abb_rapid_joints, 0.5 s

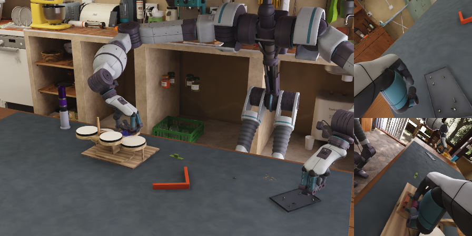R joints 100 74 -87 93 122 -65 -82, 627 -440 830, 0 0 -100, 5 100 0, 12, tips 24 35 133, 26 81 135, 9 54 92. L joints 72 59 -46 96 66 -56 3, 781 362 830, 0 0 -100, -91 42 0, 0, tips 24 -44 134, 27 -72 136, 9 -54 93. Torso joints 419. Base. Camera 2017 472 1547, -84 -41 -37, -44 90 0
T_ROB_R: MoveAbsJ [99.5,74.5,-86.7,93.0,122.3,-65.2,-81.7], vmax, fine, tool0;
T_ROB_R: g_MoveTo 12.3;
T_ROB_R: Set_thumb [24.1,35.1,133.0];
T_ROB_R: Set_index [25.9,81.4,135.3];
T_ROB_R: Set_middle [8.5,54.1,92.5];
T_ROB_L: MoveAbsJ [71.7,58.6,-46.4,96.0,66.1,-56.4,3.1], vmax, fine, tool0;
T_ROB_L: g_MoveTo 0.0;
T_ROB_L: Set_thumb [24.5,-44.2,133.8];
T_ROB_L: Set_index [26.9,-72.2,135.7];
T_ROB_L: Set_middle [8.6,-54.3,92.6];
Set_torso [419.4];
Set_base [0.0,0.0,0.0];

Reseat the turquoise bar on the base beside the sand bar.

T_ROB_R: MoveAbsJ [99.3,74.4,-86.7,92.9,122.3,-65.0,-81.8], vmax, fine, tool0;
T_ROB_R: g_MoveTo 12.1;
T_ROB_R: Set_thumb [24.7,35.3,133.8];
T_ROB_R: Set_index [25.9,81.1,135.3];
T_ROB_R: Set_middle [8.5,53.9,92.1];
T_ROB_L: Set_thumb [24.4,-44.3,133.8];
T_ROB_L: Set_middle [8.5,-54.4,92.6];
Set_base [-0.2,0.0,0.0];
